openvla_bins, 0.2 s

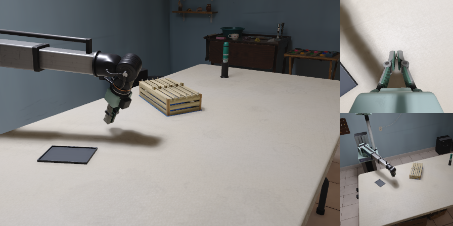R -213 19 1126, -38 71 60, 63 -27 73, 6. Base. Camera 449, -1 -94 -35

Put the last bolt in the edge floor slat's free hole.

130 121 135 128 152 137 0 128 128 128
